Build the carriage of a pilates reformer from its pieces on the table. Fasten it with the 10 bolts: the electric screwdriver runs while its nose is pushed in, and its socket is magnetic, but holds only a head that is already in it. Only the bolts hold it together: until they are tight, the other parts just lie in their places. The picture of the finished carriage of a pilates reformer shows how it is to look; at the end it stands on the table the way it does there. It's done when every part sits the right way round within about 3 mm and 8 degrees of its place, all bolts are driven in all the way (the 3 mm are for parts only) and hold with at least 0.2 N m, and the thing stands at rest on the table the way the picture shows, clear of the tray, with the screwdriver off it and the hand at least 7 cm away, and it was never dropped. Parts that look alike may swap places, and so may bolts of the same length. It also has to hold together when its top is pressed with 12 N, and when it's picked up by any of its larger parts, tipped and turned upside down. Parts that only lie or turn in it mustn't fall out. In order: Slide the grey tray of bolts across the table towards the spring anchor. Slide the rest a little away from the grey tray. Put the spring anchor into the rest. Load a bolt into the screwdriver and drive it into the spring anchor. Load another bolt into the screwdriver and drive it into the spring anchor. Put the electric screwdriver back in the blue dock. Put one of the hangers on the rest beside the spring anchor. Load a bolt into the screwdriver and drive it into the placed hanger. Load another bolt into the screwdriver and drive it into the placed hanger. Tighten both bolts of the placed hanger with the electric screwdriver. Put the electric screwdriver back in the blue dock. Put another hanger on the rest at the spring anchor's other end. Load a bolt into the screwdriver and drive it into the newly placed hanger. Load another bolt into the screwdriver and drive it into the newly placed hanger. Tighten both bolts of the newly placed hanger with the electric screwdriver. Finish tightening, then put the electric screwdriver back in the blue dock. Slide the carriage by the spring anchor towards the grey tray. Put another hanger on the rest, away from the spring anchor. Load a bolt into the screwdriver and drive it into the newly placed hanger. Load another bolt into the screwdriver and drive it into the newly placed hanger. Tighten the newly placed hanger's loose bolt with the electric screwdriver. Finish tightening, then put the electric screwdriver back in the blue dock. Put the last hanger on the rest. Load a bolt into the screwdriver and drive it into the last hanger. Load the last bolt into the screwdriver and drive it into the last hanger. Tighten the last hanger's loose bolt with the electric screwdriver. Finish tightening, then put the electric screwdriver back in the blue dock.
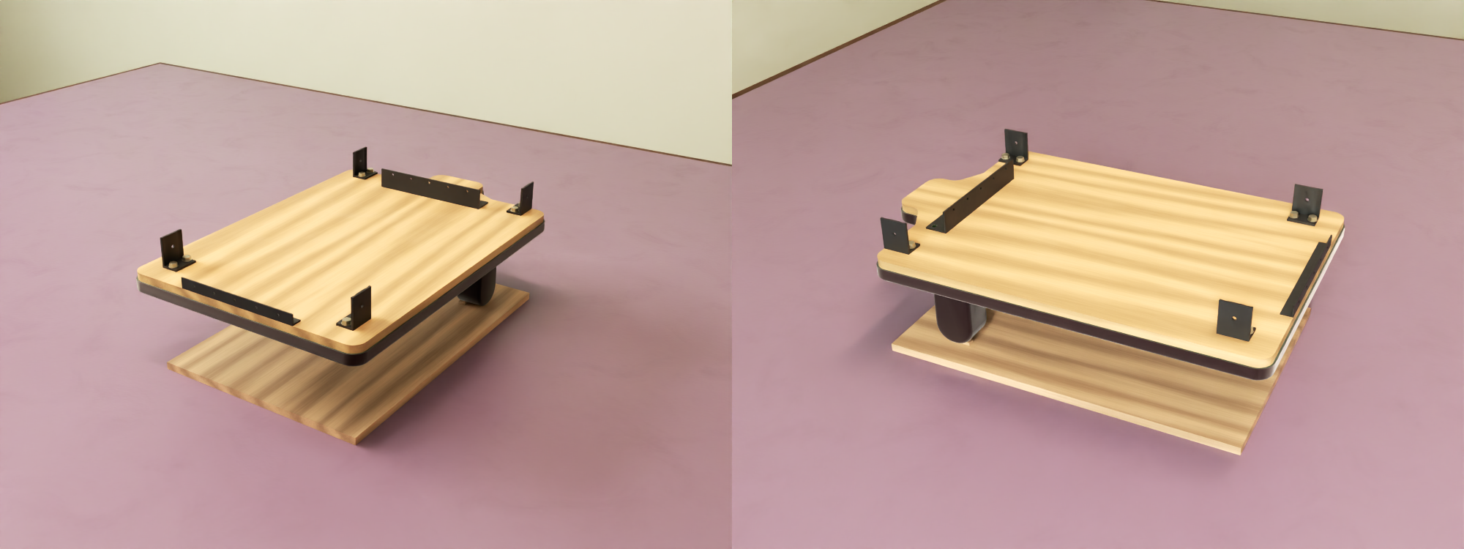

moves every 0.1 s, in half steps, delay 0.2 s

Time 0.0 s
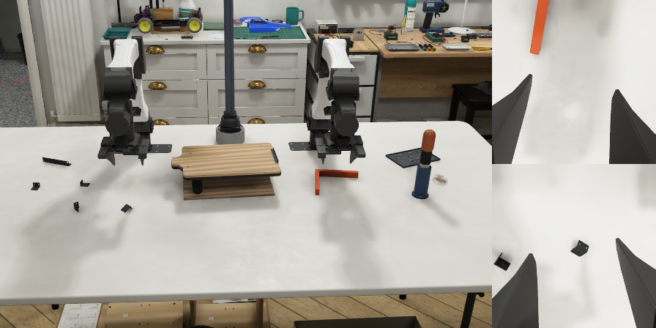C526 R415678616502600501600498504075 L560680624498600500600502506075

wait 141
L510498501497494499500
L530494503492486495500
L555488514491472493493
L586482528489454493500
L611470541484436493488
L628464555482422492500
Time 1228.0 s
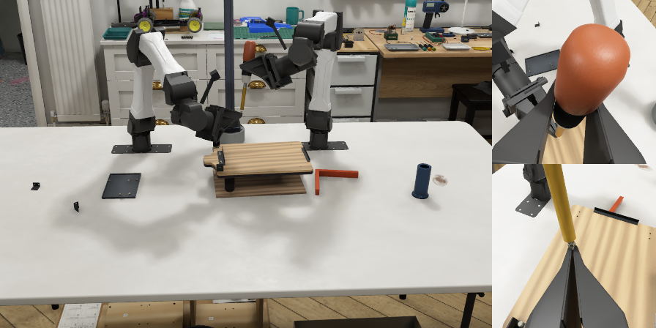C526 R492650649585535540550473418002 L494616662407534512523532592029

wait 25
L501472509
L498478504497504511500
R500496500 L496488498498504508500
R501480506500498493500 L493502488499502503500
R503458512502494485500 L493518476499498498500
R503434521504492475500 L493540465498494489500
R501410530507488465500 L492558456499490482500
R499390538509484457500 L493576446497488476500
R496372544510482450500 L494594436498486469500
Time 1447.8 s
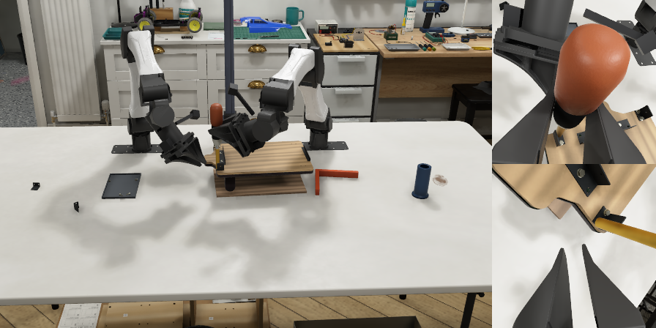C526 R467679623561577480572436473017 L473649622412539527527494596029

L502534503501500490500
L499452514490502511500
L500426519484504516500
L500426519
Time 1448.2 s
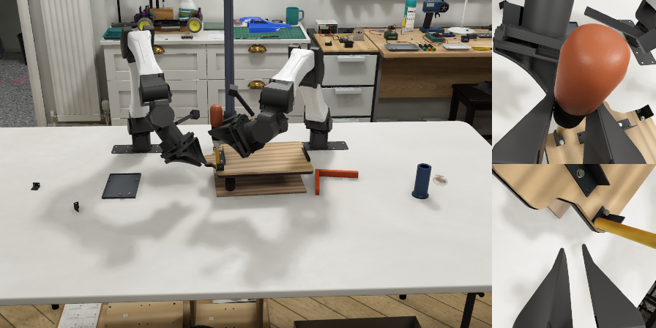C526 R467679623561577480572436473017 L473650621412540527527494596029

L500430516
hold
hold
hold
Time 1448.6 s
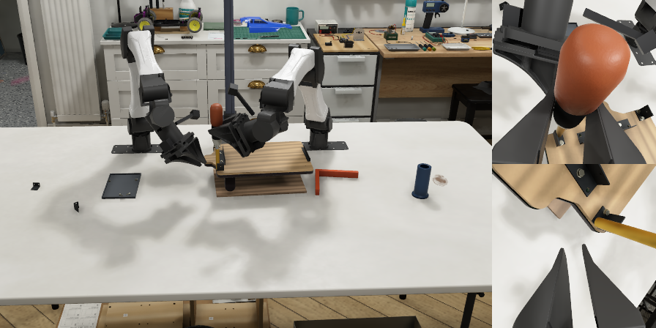C526 R467679623561577480572436473017 L473648622412539527527495596029

hold
hold
hold
hold
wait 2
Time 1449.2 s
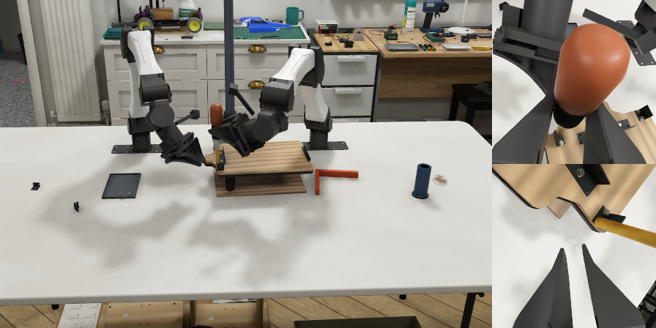C526 R467679623561577480572436473017 L473648622412539527527495596029

hold
hold
hold
hold
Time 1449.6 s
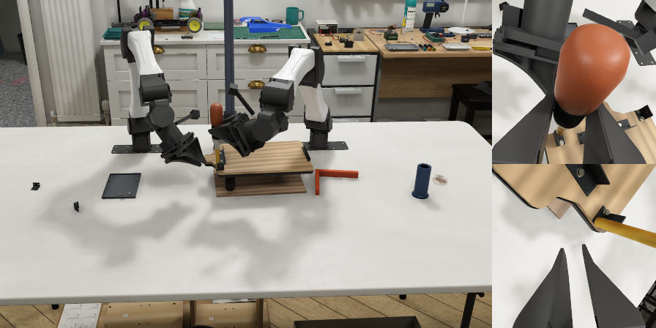C526 R467679623561577480572436473017 L473648622412539527527495596029

L499436514
L500478507491502505500
L498542497501500490500
L500582493507498480500
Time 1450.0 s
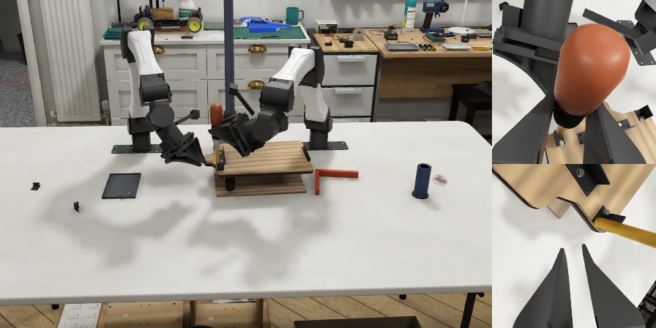C526 R467679623561577480572436473017 L473648622412539527527495596029

L499604491510498473500
L502610492510498471500
L502608492
L501552502503500486500
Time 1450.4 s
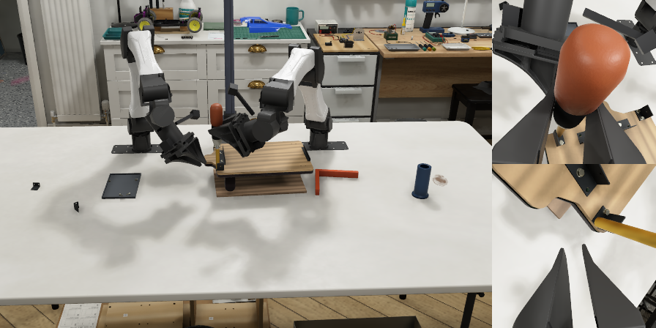C526 R467679623561577480572436473017 L473650622412540527527494596029

L502466515491502508500
L503432521486504515500
L503428521484504516500
L502432520
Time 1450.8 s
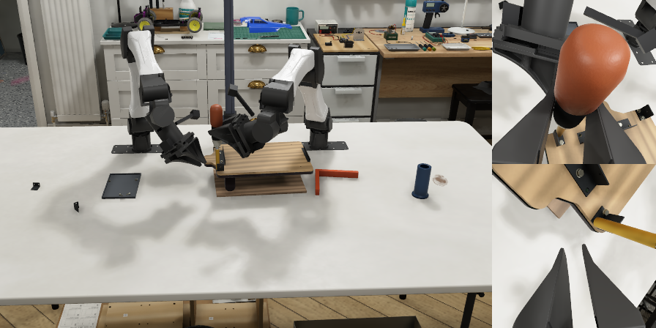C526 R467679623561577480572436473017 L473649622412539527527494596029

hold
hold
hold
hold
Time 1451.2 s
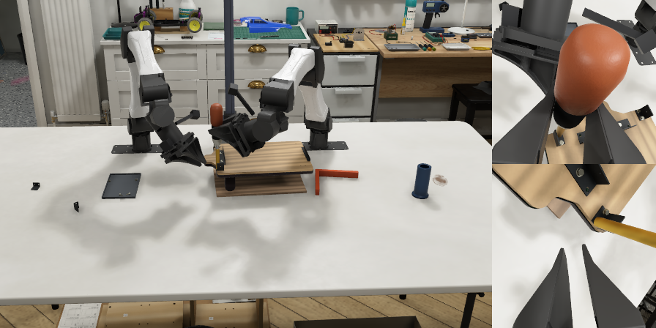C526 R467679623561577480572436473017 L473648622412539527527495596029

hold
hold
hold
hold
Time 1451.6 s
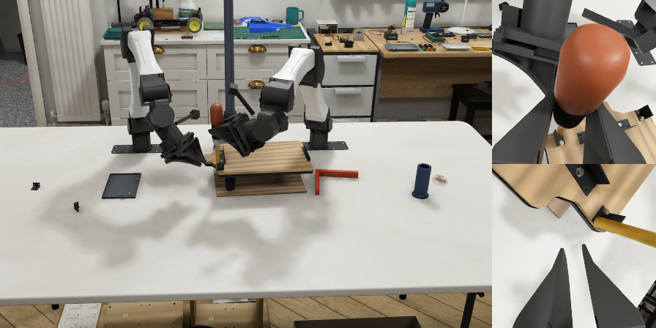C526 R467679623561577480572436473017 L473648622412539527527495596029

hold
hold
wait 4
L502478511491502505500
L501540497503500489500
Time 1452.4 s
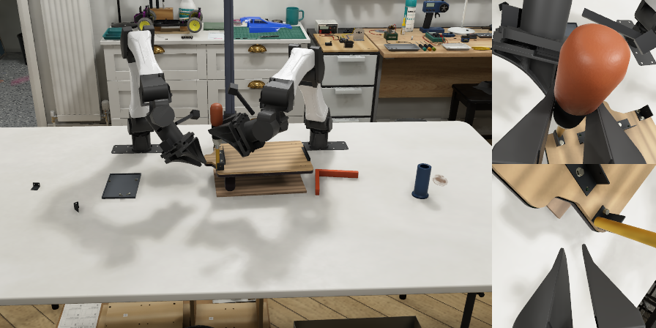C526 R467679623561577480572436473017 L473648622412539527527495596029

L500578493508498479500
L502602492511498472500
L502608492512498470500
hold
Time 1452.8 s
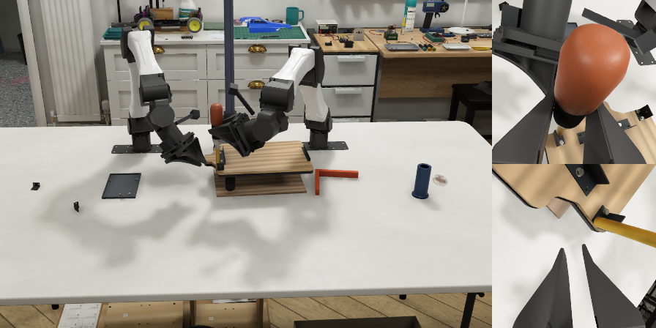C526 R467679623561577480572436473017 L473649622412539527527495596029

L499548498503500486500
L495466508491502508500
L495432512486504515500
L497428514484502516500
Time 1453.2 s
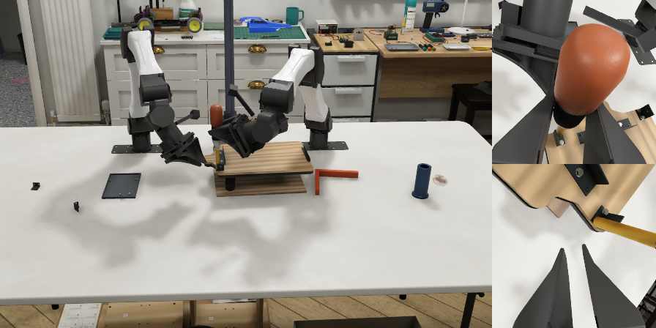C526 R467679623561577480572436473017 L473650622412540527527494596029

L497432514
hold
hold
hold
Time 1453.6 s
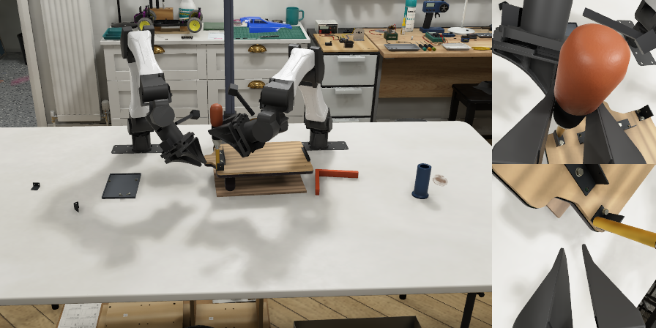C526 R467679623561577480572436473017 L473649622412539527527494596029

L497438514483504515500
hold
hold
hold
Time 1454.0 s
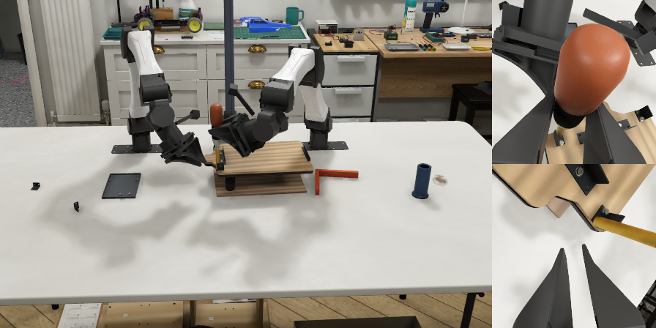C526 R467679623561577480572436473017 L473648622412539527527494596029

hold
hold
hold
hold
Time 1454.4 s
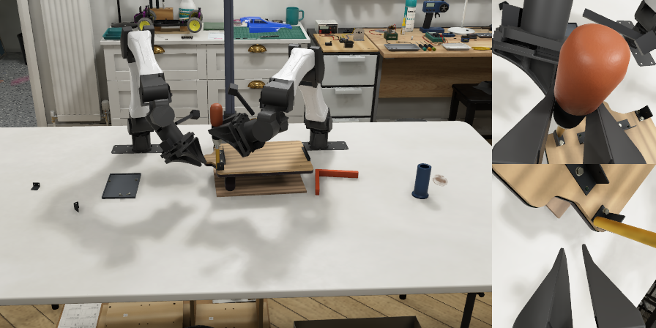C526 R467679623561577480572436473017 L473648622412539527527494596029

hold
hold
hold
hold
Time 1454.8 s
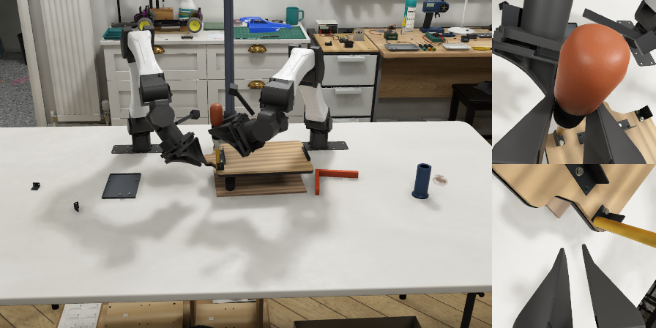C526 R467679623561577480572436473017 L473648622412539527527494596029

hold
hold
L498462508487502510500
L496522498497500495500
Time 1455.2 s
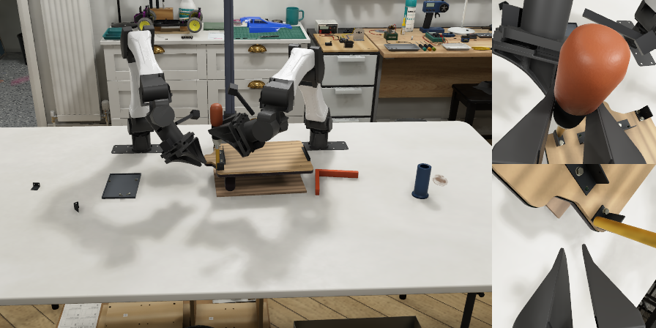C526 R467679623561577480572436473017 L473648622412539527527494596029

L498574489506500483500
L500600488508498474500
L502612487510498471500
L503610489510498471500
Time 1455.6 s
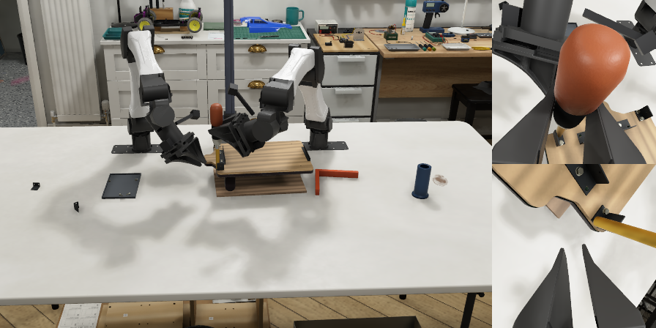C526 R467679623561577480572436473017 L473650622412539527527494596029

L503572493504500479500
L500490504493502500500
L501432513483504515500
L500424516482504517500
